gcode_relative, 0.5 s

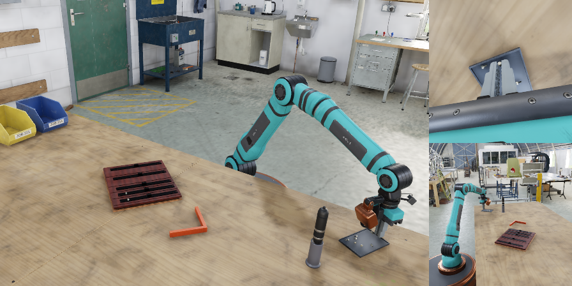R 432 750 30, -2 1 -100, 60 80 -1, 6. Base. Camera 1671 808 858, -77 -47 -43, -54 84 5

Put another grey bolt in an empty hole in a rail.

G91 G1 X-1.8 Y2.4 Z-1.8 A0.9 B2.0 C5.8 S3.7
